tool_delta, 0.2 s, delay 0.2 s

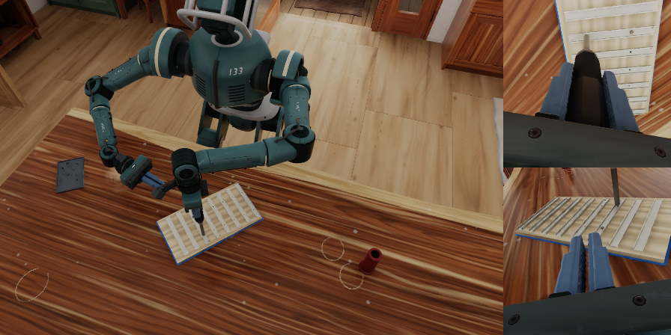R -314 990 681, 87 17 -47, -47 -1 -88, 5. L -168 899 535, 0 100 -2, -20 2 98, 28. Base. Camera 1072, -1 80 61, 100 1 0

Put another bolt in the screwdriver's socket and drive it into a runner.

R500500500500500500502 L500498499498500500472 B500500500
